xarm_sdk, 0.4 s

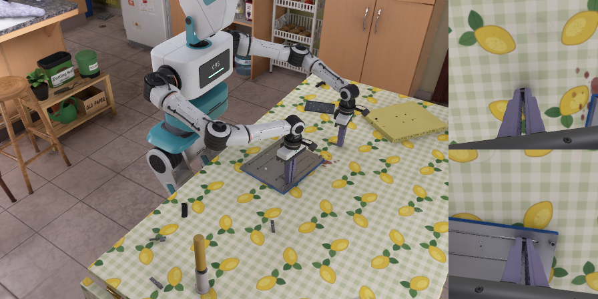R 517 -27 28, 0 0 -100, -16 -99 0, 7. L 591 327 18, 0 1 -100, 8 -100 -1, 7. Base. Camera 1045 -1211 1153, -46 65 -61, 82 57 -2
right.set_servo_cartesian([516.7, -27.3, 27.8, 179.8, 0.0, -9.4])
right.set_gripper_position(44)
left.set_servo_cartesian([591.0, 326.6, 17.8, -179.7, 0.0, 4.4])
left.set_gripper_position(44)
base.move(0.0, 0.0, 0.0)

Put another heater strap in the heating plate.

right.set_servo_cartesian([517.2, -26.6, 25.8, 180.0, 0.0, -9.4])
right.set_gripper_position(130)
left.set_servo_cartesian([591.2, 326.6, 17.6, -179.7, 0.0, 4.4])
left.set_gripper_position(1)
base.move(-0.1, 0.0, 0.0)
